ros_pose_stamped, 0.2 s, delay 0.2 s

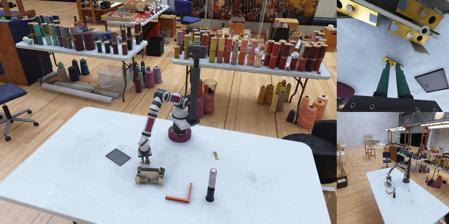R 344 145 26, -13 -33 -93, 95 -30 -2, 15. Camera 774 1251 1174, -40 -73 -55, -88 48 0
pose: {position: {x: 0.3438, y: 0.1451, z: 0.0264}, orientation: {x: 0.793, y: 0.582, z: -0.152, w: 0.099}}
gripper: {position: 0.0152}

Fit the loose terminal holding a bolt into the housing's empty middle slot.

pose: {position: {x: 0.3431, y: 0.1430, z: 0.0459}, orientation: {x: 0.830, y: 0.541, z: -0.119, w: 0.073}}
gripper: {position: 0.0552}
